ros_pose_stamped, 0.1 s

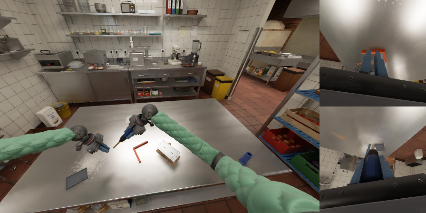R 599 129 1028, 0 67 -74, -87 -36 -33, 32. L 598 283 896, 0 -51 -86, 100 -2 1, 9. Camera 150 -6 1536, 81 -11 -58, -13 -99 0
right_pose: {position: {x: 0.5986, y: 0.1291, z: 1.0284}, orientation: {x: -0.804, y: 0.472, z: 0.185, w: 0.311}}
right_gripper: {position: 0.0321}
left_pose: {position: {x: 0.5979, y: 0.2826, z: 0.8961}, orientation: {x: 0.690, y: 0.673, z: -0.188, w: 0.190}}
left_gripper: {position: 0.0092}

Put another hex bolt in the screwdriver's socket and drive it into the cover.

right_pose: {position: {x: 0.5975, y: 0.0838, z: 1.0305}, orientation: {x: -0.824, y: 0.482, z: 0.151, w: 0.256}}
right_gripper: {position: 0.0224}
left_pose: {position: {x: 0.5932, y: 0.2900, z: 0.8924}, orientation: {x: 0.754, y: 0.603, z: -0.168, w: 0.199}}
left_gripper: {position: 0.0096}
